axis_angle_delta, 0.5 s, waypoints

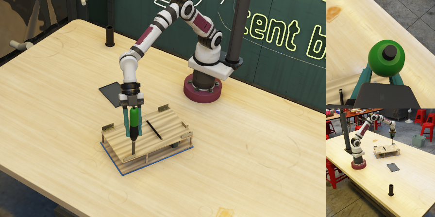R 555 1 187, 41 38 -83, 68 -73 0, 30. Camera 1498 624 1301, -66 -36 -66, -52 85 5

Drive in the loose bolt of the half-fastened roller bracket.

position: 0.0 0.0 -0.3; rotation: -0.92 0.36 0.14 0.1; gripper: 0.0
